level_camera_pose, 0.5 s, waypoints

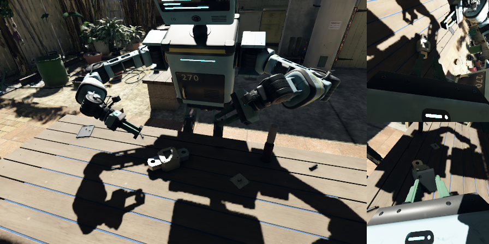R -218 497 687, 82 55 -14, 8 -35 -93, 37. L 116 396 600, -77 61 17, -20 -49 85, 23. Base. Camera 690, -2 55 83, 100 4 0
R445624422582555486508465407037 L529599400423561517480451585023 B500500500

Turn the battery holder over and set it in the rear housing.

R462610414597508477485446417027 L499597405406528520495431572014
